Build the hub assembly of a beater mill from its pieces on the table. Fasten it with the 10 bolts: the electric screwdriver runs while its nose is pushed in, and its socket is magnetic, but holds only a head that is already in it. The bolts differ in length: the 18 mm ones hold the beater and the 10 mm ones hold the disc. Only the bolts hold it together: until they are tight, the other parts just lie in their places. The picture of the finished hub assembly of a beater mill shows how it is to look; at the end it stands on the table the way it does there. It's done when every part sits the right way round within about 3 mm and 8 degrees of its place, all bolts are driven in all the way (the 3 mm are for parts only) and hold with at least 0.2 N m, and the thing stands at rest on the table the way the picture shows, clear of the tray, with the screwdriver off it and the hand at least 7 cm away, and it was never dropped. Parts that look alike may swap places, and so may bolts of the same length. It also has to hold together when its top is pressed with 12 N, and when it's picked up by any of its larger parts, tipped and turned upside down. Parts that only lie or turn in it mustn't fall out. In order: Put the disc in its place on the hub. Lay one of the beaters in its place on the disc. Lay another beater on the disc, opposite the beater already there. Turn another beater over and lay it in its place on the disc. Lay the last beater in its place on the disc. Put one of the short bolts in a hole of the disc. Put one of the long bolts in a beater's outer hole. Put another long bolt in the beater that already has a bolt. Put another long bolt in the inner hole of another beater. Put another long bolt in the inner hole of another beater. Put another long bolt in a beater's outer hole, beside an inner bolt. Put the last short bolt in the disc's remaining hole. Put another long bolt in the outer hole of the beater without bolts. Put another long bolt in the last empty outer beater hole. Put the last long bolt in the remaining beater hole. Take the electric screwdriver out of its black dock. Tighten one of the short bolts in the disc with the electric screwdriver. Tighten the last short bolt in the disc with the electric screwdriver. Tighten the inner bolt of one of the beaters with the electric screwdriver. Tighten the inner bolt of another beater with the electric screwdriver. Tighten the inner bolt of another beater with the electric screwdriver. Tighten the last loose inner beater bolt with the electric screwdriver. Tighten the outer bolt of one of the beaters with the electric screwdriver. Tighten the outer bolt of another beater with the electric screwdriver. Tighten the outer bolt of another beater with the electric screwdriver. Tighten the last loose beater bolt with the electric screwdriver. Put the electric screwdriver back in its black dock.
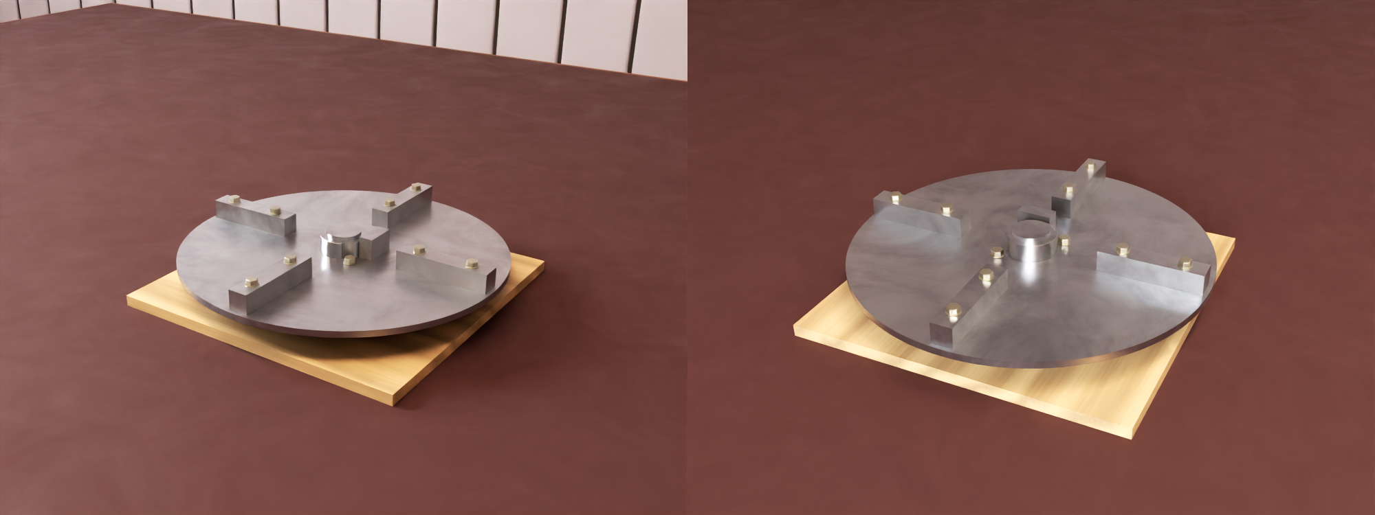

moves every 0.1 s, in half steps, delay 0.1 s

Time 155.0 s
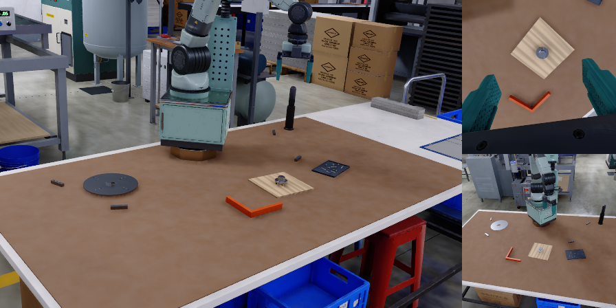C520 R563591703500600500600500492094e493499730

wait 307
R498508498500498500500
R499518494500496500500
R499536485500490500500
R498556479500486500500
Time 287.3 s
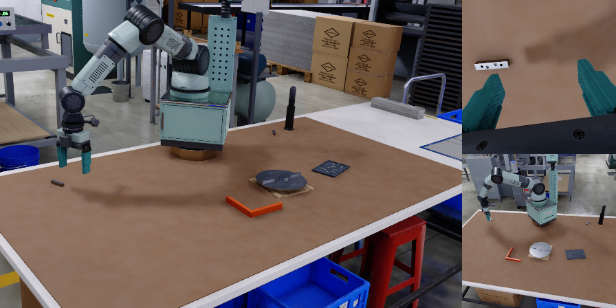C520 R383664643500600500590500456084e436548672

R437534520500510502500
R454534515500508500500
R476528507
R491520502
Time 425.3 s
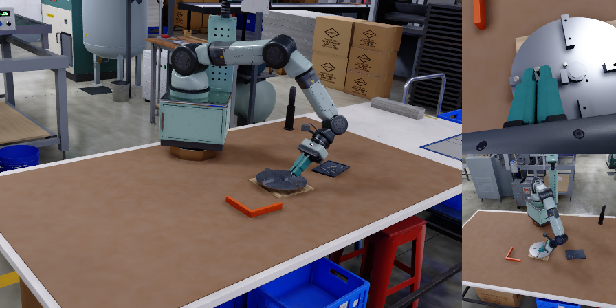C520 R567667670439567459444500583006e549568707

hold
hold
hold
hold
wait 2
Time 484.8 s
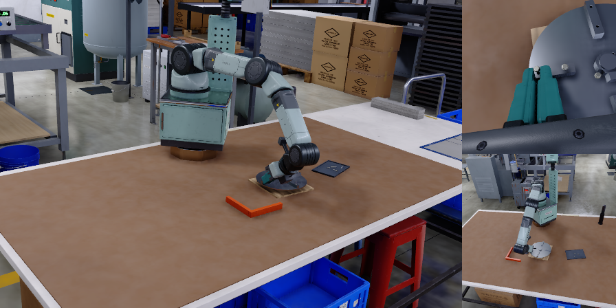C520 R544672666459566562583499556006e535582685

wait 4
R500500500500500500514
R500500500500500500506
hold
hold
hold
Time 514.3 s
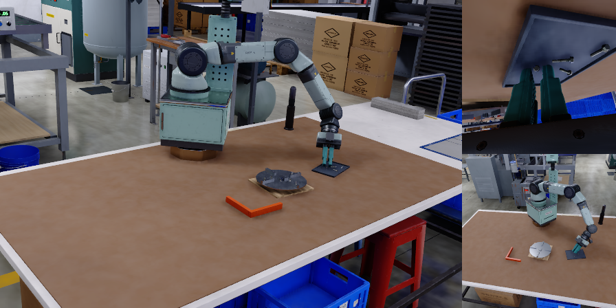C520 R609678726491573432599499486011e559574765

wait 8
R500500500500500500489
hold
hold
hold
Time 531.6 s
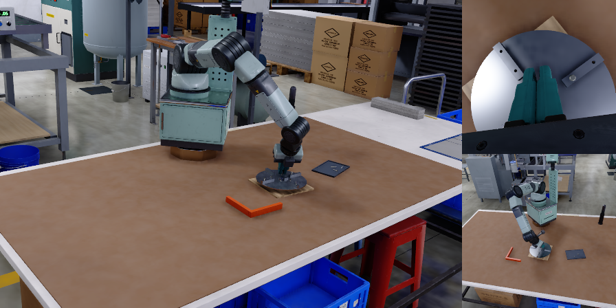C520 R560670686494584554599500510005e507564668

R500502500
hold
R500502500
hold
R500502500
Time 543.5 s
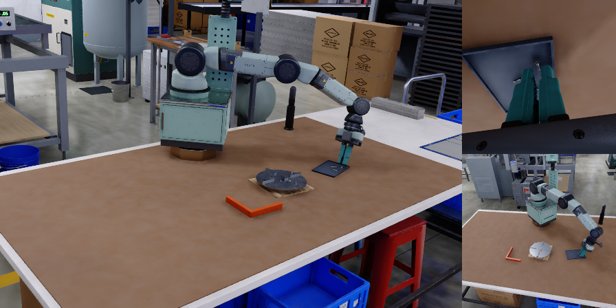C520 R624676729480593469584500445009e561589748

R500512500
R500510500
R500508500
R500504500
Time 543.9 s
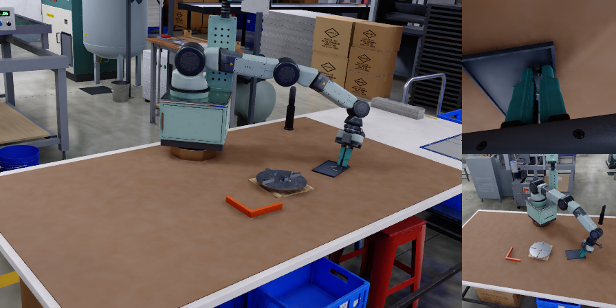C520 R624678729479593469583500445009e561592748

R500504500
hold
R500502500
hold
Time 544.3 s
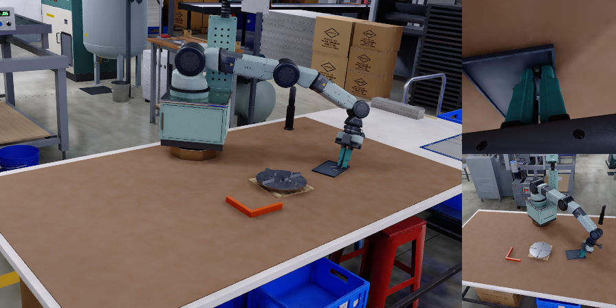C520 R624679729479593469583500445009e561593748

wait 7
R500500500500500500491
hold
hold
hold
hold
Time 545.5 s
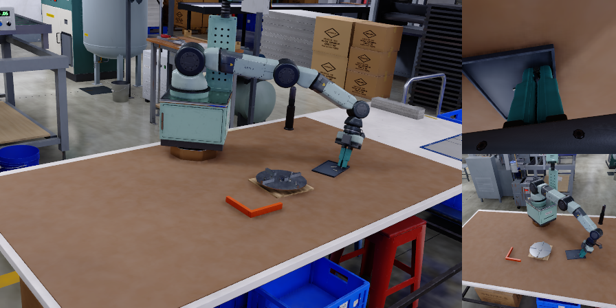C520 R624679729479593469583500445006e561593748

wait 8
R498496500
R498492498
R495480493502502498500
R488468487507502495500
R478452479514504491500
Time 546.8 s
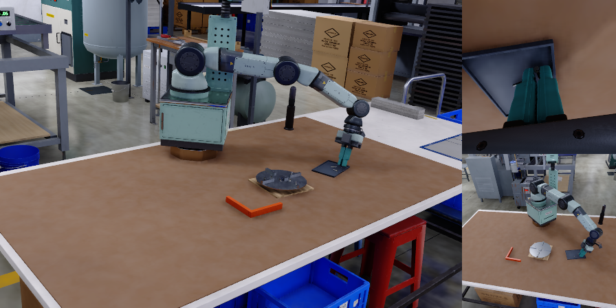C520 R624677728480593469583500444006e561589747

R462440468519506487500
R450436457524508484500
R443442458526508483500
R440450455528510481500
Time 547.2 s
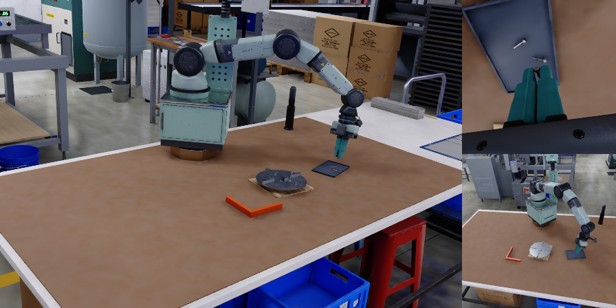C520 R617665722488598482581499441006e557561737

R437462459529510479500
R433472458529510477500e426428399
R434484462527510477500
R432492462527510477500
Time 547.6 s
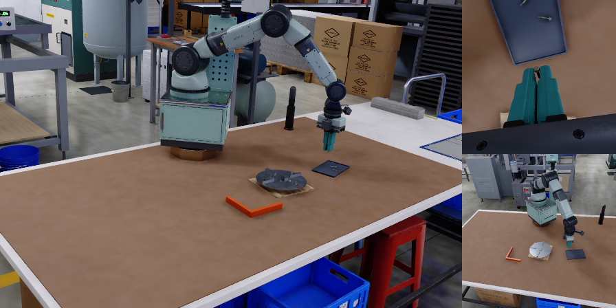C520 R603657713503600503576500435006e543541718

R429498465529510477500
R429500465528510475500
R429502467528510475500
R427502469528510473500
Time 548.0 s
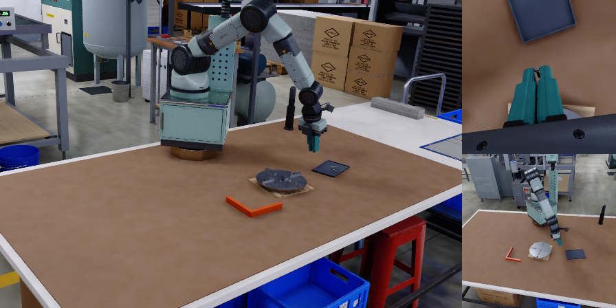C520 R589655705522595522571500430006e525536696

R432500474526508473500
R431500476526508473500
R429502477526510473500
R431506480524510472500
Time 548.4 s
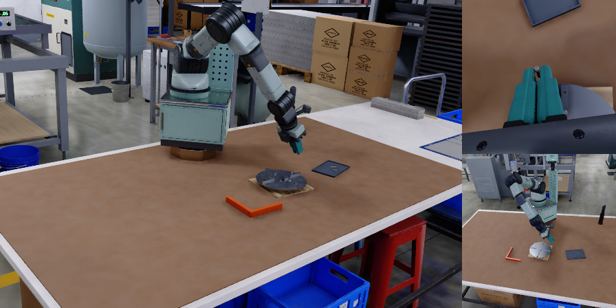C520 R573655699542583537566500425006e496544671

R430512482522510472500
R429522486522510470500e332628464
R433534490522510472500
R442544492519508475500
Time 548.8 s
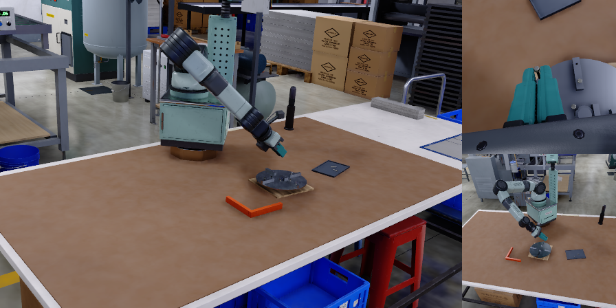C520 R558658695561564546560500420006e462566660

R454548497514506480500
R468542498509504487500
R484528499505502495500
R494516499
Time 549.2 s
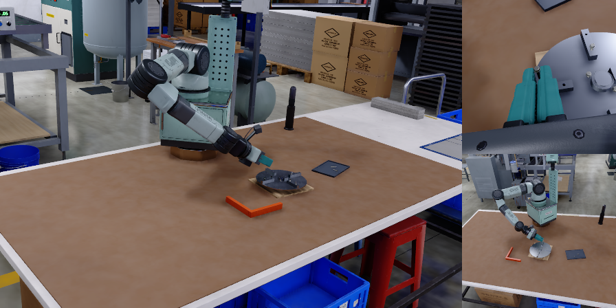C520 R548667694572549549556500417006e440590662

hold
R500502500500500500500
hold
hold
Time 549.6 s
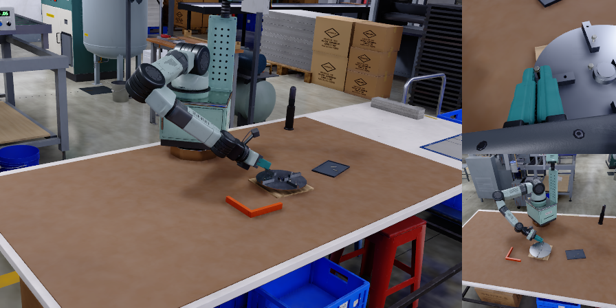C520 R548669694573548549556501417006e439593662

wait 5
R500502500
hold
R500504502
R500504502
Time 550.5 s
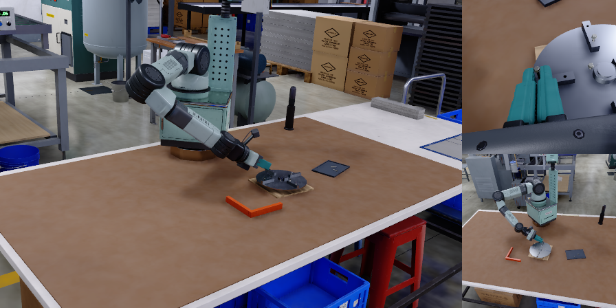C520 R548669694573548549556501417006e439593662

R500504500
R500504500
R500504500
hold
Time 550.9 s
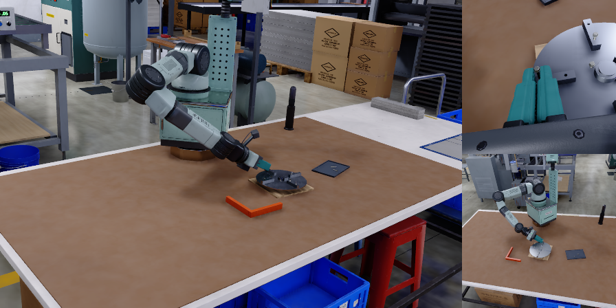C520 R548670694573548549556501417006e439594662

R500502500
R500502500
hold
hold
R500502500
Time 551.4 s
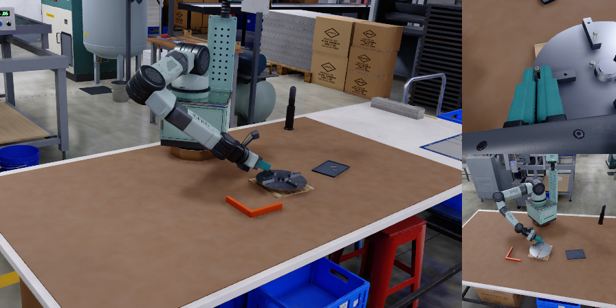C520 R548671694573548549556501417006e439594662

hold
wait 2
R500502500
hold
hold
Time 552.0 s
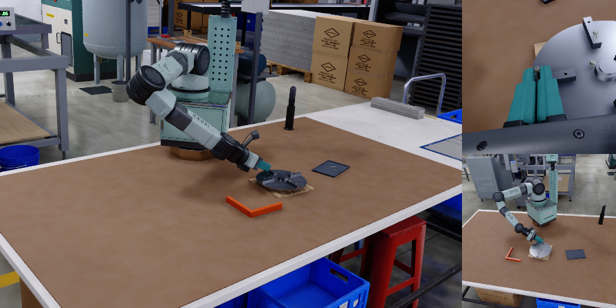C520 R548671694573548549556501417006e439594662

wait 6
R500500500500500500514
R500500500500500500506
hold
hold
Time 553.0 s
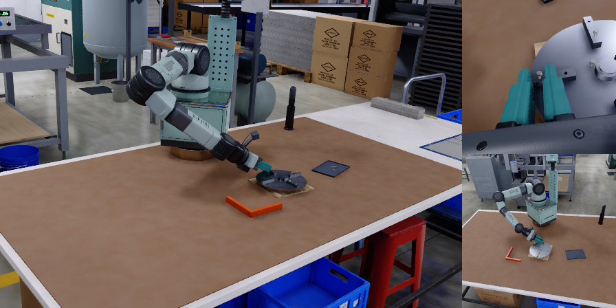C520 R548671694573548549556501417012e439594662

hold
hold
hold
hold
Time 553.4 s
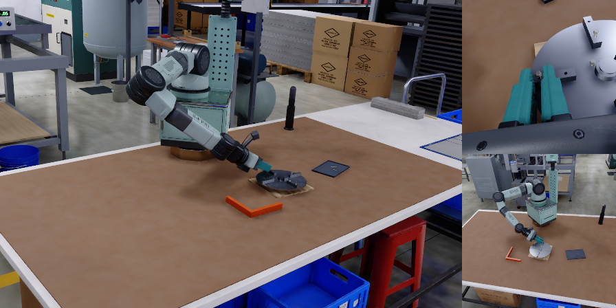C520 R548671694573548549556501417012e439594662

hold
hold
hold
hold
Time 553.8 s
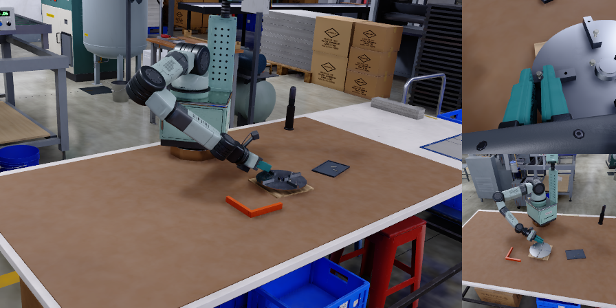C520 R548671694573548549556501417012e439594662

hold
hold
hold
hold
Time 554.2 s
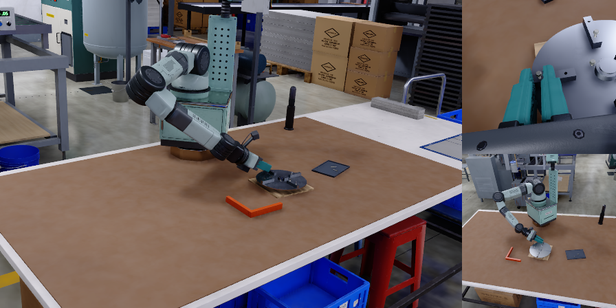C520 R548671694573548549556501417012e439594662

hold
hold
hold
hold
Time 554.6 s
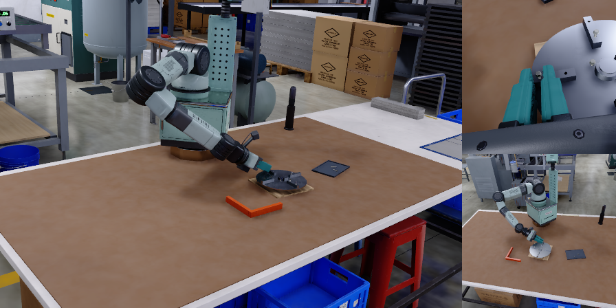C520 R548671694573548549556501417012e439594662

hold
hold
hold
hold
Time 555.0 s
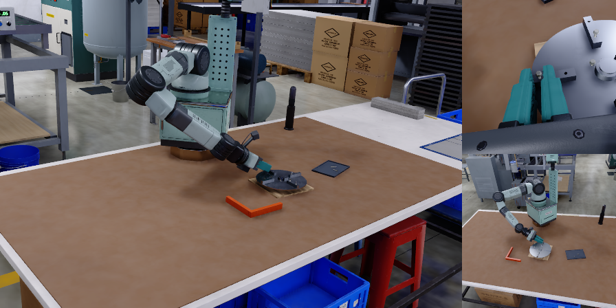C520 R548671694573548549556501417012e439594662

hold
hold
hold
hold
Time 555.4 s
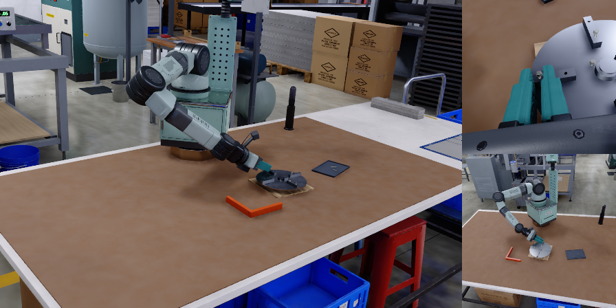C520 R548671694573548549556501417012e439594662

hold
hold
hold
hold
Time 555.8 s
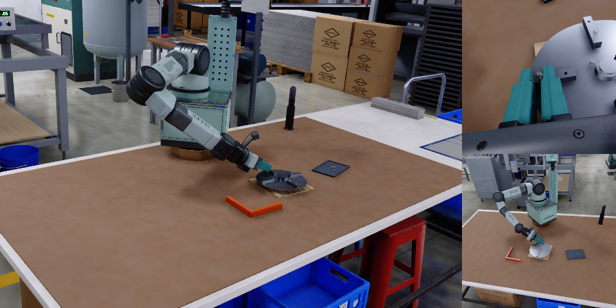C520 R548671694573548549556501417012e439594662

hold
hold
hold
hold
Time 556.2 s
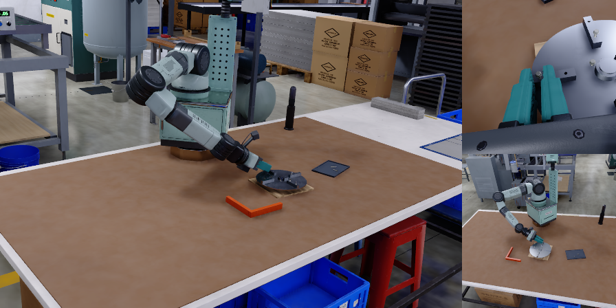C520 R548671694573548549556501417012e439594662

hold
hold
hold
hold
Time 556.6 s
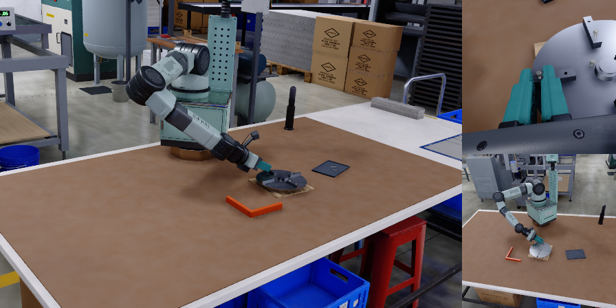C520 R548671694573548549556501417012e439594662

hold
hold
hold
hold
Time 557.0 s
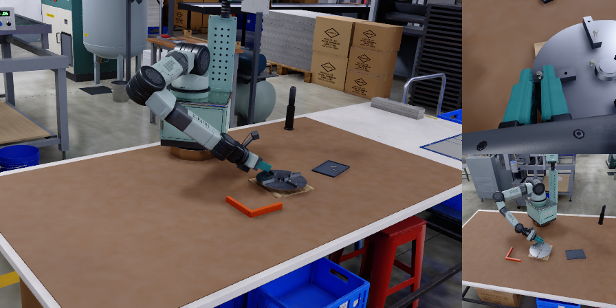C520 R548671694573548549556501417012e439594662

hold
hold
hold
hold
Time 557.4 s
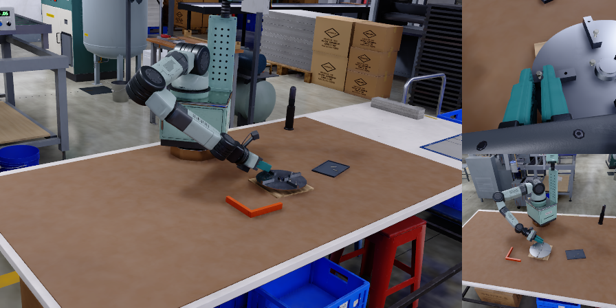C520 R548671694573548549556501417012e439594662

hold
hold
hold
hold
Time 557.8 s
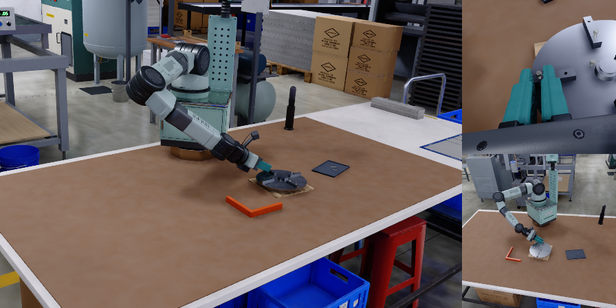C520 R548671694573548549556501417012e439594662

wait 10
R500498500
R500494500
R500486500
R502476500500496500500
R504468501498492502500
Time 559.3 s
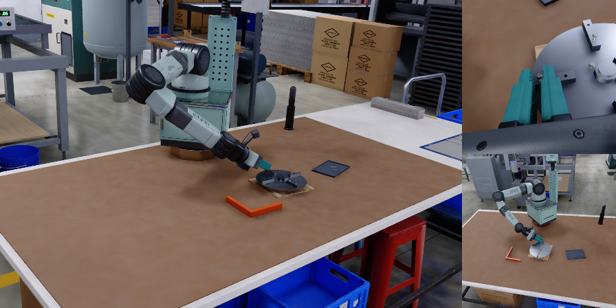C520 R548669694573548549556501417012e439593662

R508468500497484504500
R515474499495476505500
R517482497494470507500
R519486498492466509500e572464486
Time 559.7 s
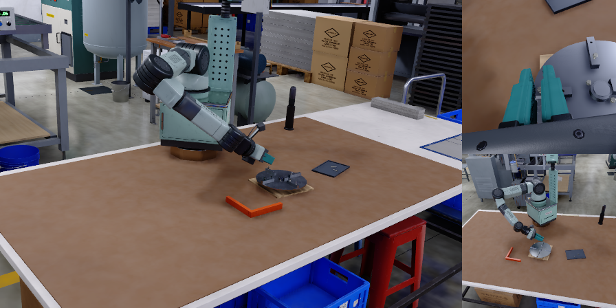C520 R550663694564552557567500426012e446585660

R521488498490464508500
R520490500491464506500
R518492500491464506500
R518494500491464506500
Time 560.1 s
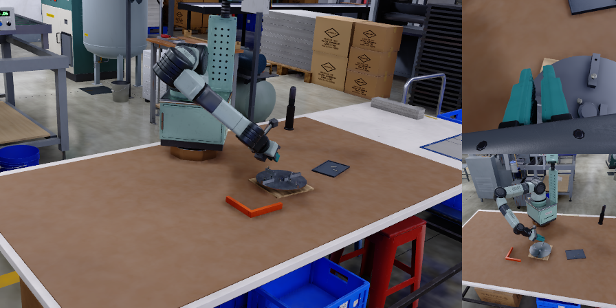C520 R554661694544559568584500446012e461577658

R520496500491464506500
R522498500489464504500
R522498500489462504500
R520498500489464504500e569498510
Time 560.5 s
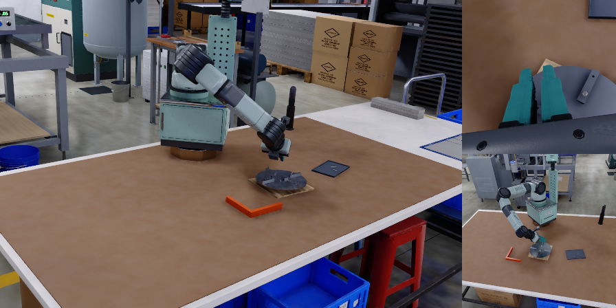C520 R558660694522566572596500471012e478573658

R520500500487466502500
R522500502487464502500
R522500502487462502500
R522498502488464500500
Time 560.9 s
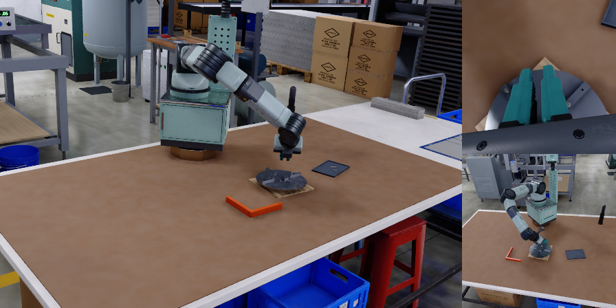C520 R563660694501572569600501498012e492572661

R522498502488466500500
R522498502488464498500
R522500502488464498500
R522500504488464498500e551504522
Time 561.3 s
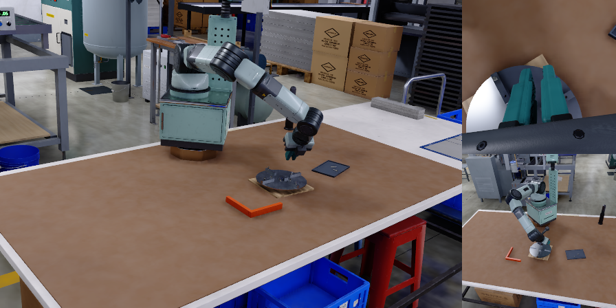C520 R567659694485578561597500524012e505571666

R524500505489464496500
R524500505489464494500
R521498506489464494500
R521498506491464494500
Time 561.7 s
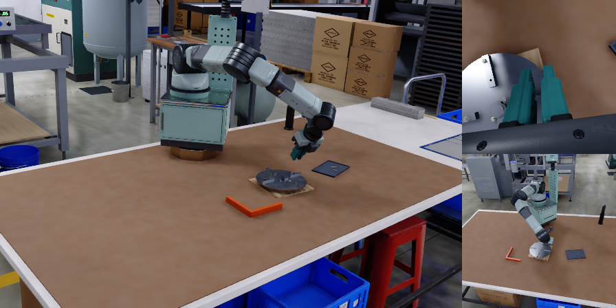C520 R572659695473583548587500549012e516571671

R521498506491464494500
R523500507489464494500
R521500506491464492500
R521500506491464492500
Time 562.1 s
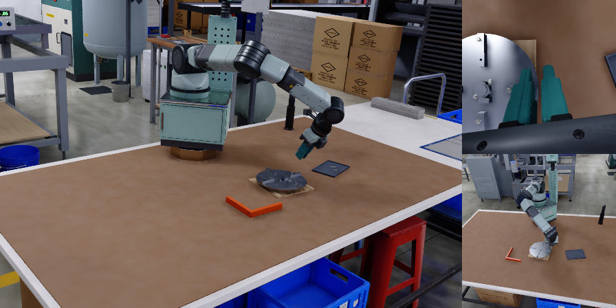C520 R577659697465588534571501571012e524570677

R521500506492464490500e521496518
R523498509494464491500
R521498508494466491500
R523498509494464489500
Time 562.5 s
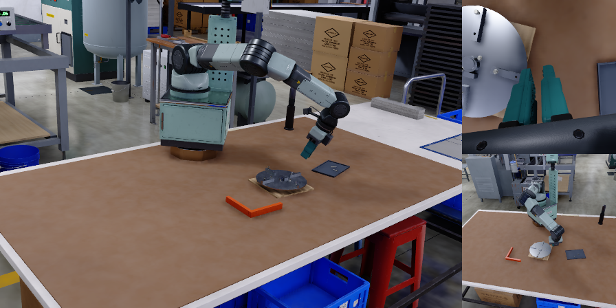C520 R582659698464591520549500587012e529569681

R521498508496464489500
R520498510496464489500
R518500510496464489500
R518498510497464487500e505494505
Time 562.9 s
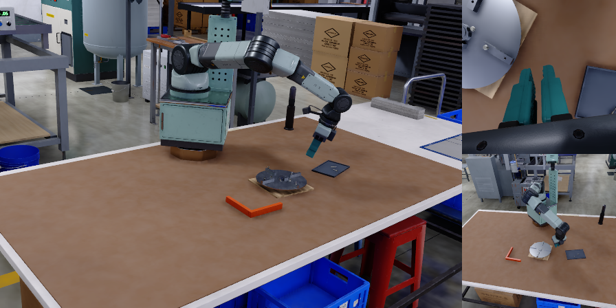C520 R586659700469595507524500597012e532567685

R520498510498464487500
R520498510500464488500
R518498512500464490500
R518498510500464488500
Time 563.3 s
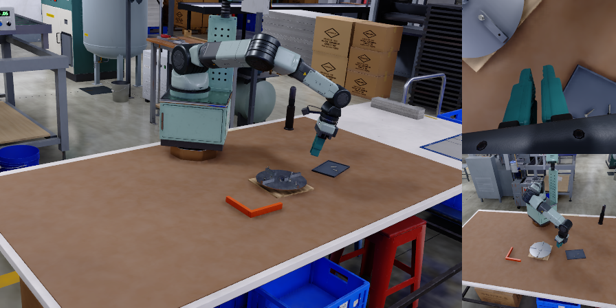C520 R590658702476597499497500600012e533565686

R518498512500464488500
R518498510502464488500
R518498512504464489500
R518500512504464489500e494504491
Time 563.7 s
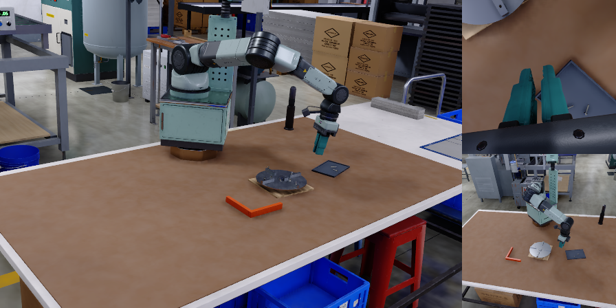C520 R594658705485599495470500595012e533563687

R518500512504466489500
R516500511506466489500
R516498511506464491500
R514500511506464491500
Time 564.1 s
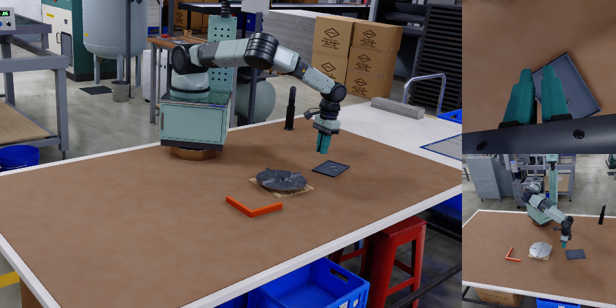C520 R598658707495600497446500584012e531564685

R516500513508464489500
R516500511508464491500e491518486
R516500511508464491500
R516502511510464492500
